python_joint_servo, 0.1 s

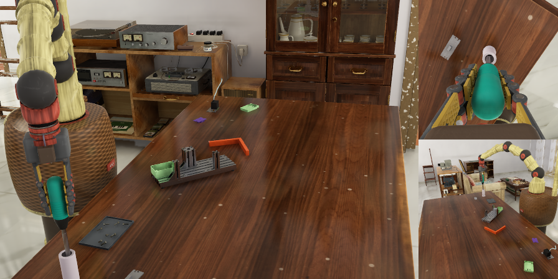R joints 60 41 16 56 0 67 2, 418 -653 233, 0 1 -100, -88 -48 -1, 36. Torso joints 207. Base. Camera 1052 -1520 809, -27 88 -39, 96 27 -4
arm.servo_j([1.040, 0.715, 0.273, 0.977, 0.002, 1.174, 0.033])
arm.gripper.move(0.036)
torso.move(0.207)
base.move(0.000, 0.000, 0.000)

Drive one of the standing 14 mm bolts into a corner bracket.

arm.servo_j([1.022, 0.652, 0.268, 1.013, 0.001, 1.206, 0.043])
arm.gripper.move(0.000)
